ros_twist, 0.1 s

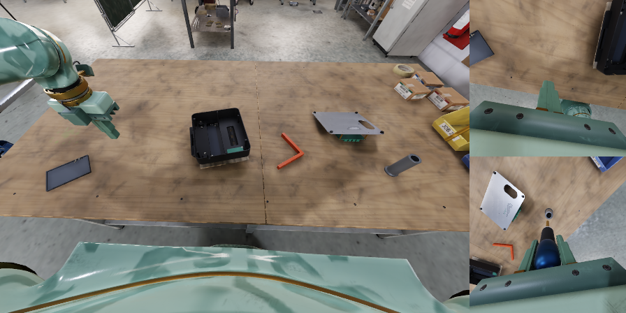R 461 -601 361, 0 1 -100, -61 -79 -1, 35. L 422 358 223, -1 0 -100, -1 -100 0, 0. Base. Head 3 58. Camera 150 3 562, 53 2 -85, 5 -100 0

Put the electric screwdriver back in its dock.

right_twist: {linear: {x: -0.003, y: -0.004, z: -0.014}, angular: {x: 0.00, y: 0.00, z: 0.00}}
right_gripper: {position: 0.025}
left_twist: {linear: {x: 0.003, y: -0.003, z: -0.012}, angular: {x: 0.00, y: 0.00, z: 0.00}}
left_gripper: {position: 0.000}
cmd_vel: {linear: {x: 0.000, y: 0.000}, angular: {z: 0.00}}
head: {pan: 0.00, tilt: 0.00}
